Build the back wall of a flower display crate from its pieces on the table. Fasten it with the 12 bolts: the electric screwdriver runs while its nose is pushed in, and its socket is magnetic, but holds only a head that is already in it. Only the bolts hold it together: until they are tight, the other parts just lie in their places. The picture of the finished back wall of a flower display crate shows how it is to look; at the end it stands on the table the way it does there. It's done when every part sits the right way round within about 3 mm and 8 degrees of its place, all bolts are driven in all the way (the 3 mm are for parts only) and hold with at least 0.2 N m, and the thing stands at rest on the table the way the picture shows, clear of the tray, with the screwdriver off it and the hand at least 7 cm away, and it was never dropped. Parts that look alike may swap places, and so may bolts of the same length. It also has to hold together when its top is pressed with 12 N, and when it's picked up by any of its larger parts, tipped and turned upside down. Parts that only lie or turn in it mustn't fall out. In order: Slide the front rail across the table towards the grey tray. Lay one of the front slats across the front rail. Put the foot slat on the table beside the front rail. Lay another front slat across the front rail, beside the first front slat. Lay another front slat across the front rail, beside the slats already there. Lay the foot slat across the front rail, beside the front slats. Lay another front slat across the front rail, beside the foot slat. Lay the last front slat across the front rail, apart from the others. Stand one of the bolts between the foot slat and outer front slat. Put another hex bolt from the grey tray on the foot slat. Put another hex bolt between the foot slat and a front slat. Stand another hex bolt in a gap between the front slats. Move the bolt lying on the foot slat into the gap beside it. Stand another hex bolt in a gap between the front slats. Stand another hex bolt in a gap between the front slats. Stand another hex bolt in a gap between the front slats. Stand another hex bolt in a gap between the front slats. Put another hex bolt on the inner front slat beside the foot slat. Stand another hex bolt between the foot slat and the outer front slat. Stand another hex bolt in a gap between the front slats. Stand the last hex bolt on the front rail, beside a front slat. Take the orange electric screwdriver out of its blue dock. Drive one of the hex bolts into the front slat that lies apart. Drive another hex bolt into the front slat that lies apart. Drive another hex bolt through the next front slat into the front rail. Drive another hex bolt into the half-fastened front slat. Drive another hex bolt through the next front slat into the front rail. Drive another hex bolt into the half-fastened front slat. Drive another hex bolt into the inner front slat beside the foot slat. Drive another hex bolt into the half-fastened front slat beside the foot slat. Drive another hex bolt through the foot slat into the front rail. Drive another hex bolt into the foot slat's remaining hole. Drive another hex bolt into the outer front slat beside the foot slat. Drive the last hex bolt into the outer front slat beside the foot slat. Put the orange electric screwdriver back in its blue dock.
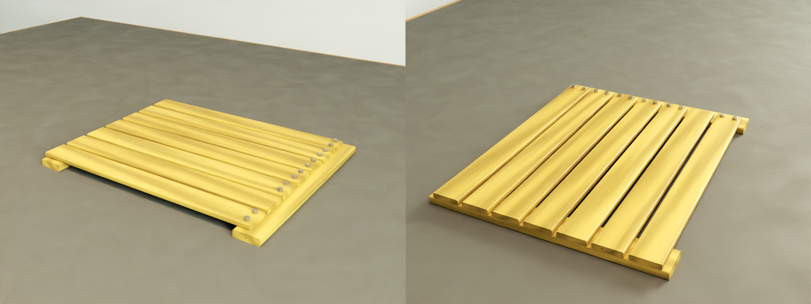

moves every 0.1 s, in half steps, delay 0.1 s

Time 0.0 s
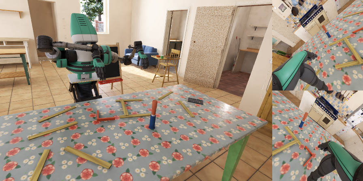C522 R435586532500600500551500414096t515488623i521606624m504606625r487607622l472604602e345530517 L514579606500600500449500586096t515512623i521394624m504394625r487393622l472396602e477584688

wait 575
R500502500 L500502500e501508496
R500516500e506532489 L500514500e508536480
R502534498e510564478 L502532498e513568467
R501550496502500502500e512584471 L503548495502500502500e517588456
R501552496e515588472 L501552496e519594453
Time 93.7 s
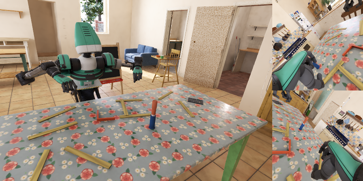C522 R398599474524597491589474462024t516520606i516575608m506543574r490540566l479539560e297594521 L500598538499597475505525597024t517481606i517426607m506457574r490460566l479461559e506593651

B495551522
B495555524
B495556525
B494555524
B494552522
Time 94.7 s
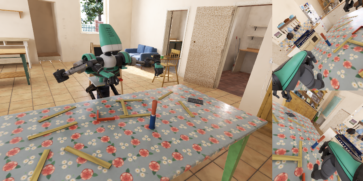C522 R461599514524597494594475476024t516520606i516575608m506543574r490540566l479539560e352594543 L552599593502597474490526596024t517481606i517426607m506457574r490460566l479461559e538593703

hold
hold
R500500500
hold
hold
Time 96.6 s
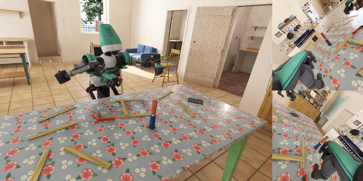C522 R463602516522597495595477480024t516520606i516575608m506543574r490540566l479539560e356596543 L552598593503597474490526596024t517481606i517426607m506457574r490460566l479461559e539593704

R536580537500476518500
R538584537500474520500
R540586536500474520500
R541586538500474520500
R539584539500476518500
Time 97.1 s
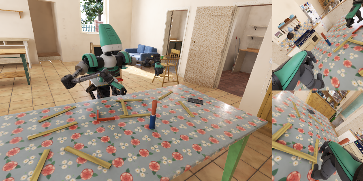C522 R473626526504600499600496504024t516520606i516575608m506543574r490540566l479539560e369605540 L552598593503597474490526596024t517481606i517426607m506457574r490460566l479461559e539593704

R534572534499478516500
R526556527499482513500
R518536519500488508500
R513520512499494504500
R505508505
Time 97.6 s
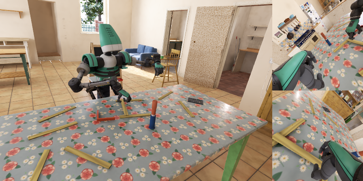C522 R480643534490599498597510522024t516520606i516575608m506543574r490540566l479539560e382611540 L552598593503597474490526596024t517481606i517426607m506457574r490460566l479461559e539593704

R500500502500500500500
hold
R500498500
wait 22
R500502500
R500510502
R501520504
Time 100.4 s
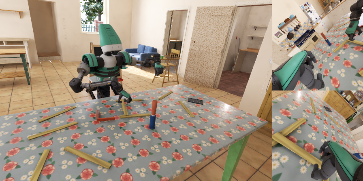C522 R481644535489599498597511523024t516520606i516575608m506543574r490540566l479539560e383612541 L552598593503597474490526596024t517481606i517426607m506457574r490460566l479461559e539593704

R503534504
R503544504e497508505
R502546502
R502538500
R501530504
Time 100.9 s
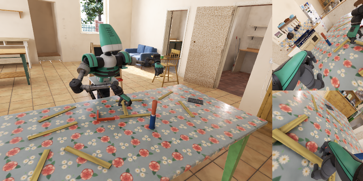C522 R482653535489599498597511523024t516520606i516575608m506543574r490540566l479539560e382614542 L552598593503597474490526596024t517481606i517426607m506457574r490460566l479461559e539593704

R500520502
R500514500
R500508500
hold
hold
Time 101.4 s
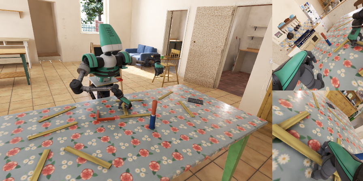C522 R482659536489599498597511523024t516520606i516575608m506543574r490540566l479539560e382616543 L552598593503597474490526596024t517481606i517426607m506457574r490460566l479461559e539593704

Rt501502500i501497500
Rt501504500i501495500
hold
Ri500496500
R500500500t500499500i500499500
Rt500502499i500497499m500500499r500500499l500500499
Rt500506498i501493497m500500497r500500497l501500497
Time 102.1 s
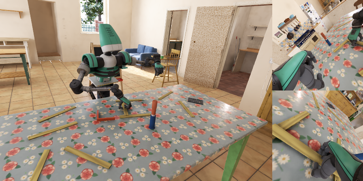C522 R482659536489599498597511523018t517523606i517569608m506543574r490540566l479539560e382616543 L552598593503597474490526596024t517481606i517426607m506457574r490460566l479461559e539593704

Rt501511497i502489496
Rt500506499i501493498m500500497r500500497l501501497
Rt501509498i502492497m500500497r500500497l501500497
Rm500500497r500500497l501500498
Rt501511497i502489496m500500497r500500497l500500498
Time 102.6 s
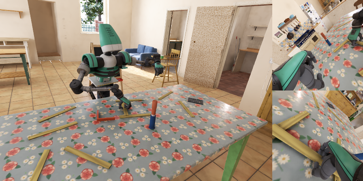C522 R482659536489599498597511523014t517526606i517567607m506543570r490540562l479539556e382616543 L552598593503597474490526596024t517481606i517426607m506457574r490460566l479461559e539593704

Rm500500497r500500497l500500498
Rm500500497l500500498
Rt501511496m501500497r500501498l500501498
hold
Rm500501498
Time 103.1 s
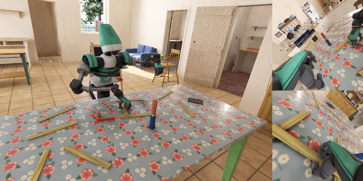C522 R482659536489599498597511523014t517526607i518566608m506543566r491540558l479539553e382616543 L552598593503597474490526596024t517481606i517426607m506457574r490460566l479461559e539593704

Rr499501499l500501499
Rm500501499
Rm500501499r499501499l500501499
Rr500502499
hold
R500498502
R502496502
R507492503500496500500
R515488503498492500500
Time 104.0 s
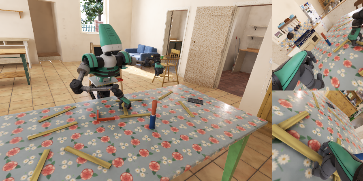C522 R482659536489599498597511523015t517526607i518566608m506545562r490543556l478541551e382616543 L552598593503597474490526596024t517481606i517426607m506457574r490460566l479461559e539593704

R528490506498484500500
R540494508500480498500
R550496514500476498500
R553498518500476500500
R556498521500476500500
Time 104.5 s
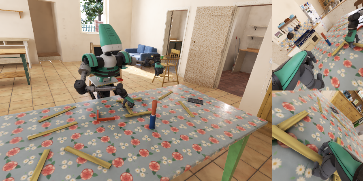C522 R491657538489599496592511537015t517526607i518566608m506545562r490543556l478541551e393616543 L552598593503597474490526596024t517481606i517426607m506457574r490460566l479461559e539593704

R556500521500476498500
R556500521500476498500
R556498521500476498500
R558496523500476498500
R557496521500476498500
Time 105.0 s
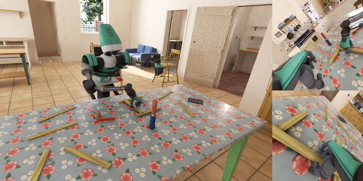C522 R504658543490599494583512555015t517526607i518566608m506545562r490543556l478541551e411614546 L552598593503597474490526596024t517481606i517426607m506457574r490460566l479461559e539593704

R553500519500478500500
R544502517500482500500
R529504512500488498500
R516506507500494498500
R507506503
